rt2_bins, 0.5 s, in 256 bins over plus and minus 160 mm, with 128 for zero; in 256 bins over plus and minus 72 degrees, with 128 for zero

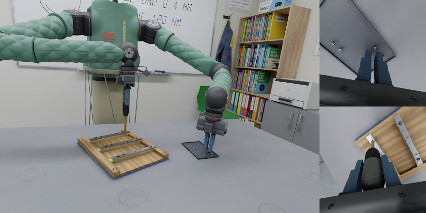R 600 -1 172, 0 0 -100, 100 0 0, 31. L 824 301 28, 1 -3 -100, 79 61 -1, 7. Camera 1452 -152 362, -91 33 -23, 33 94 7

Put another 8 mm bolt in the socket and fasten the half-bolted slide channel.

0 128 127 128 128 128 128 255 128 128 118 128 128 128 235
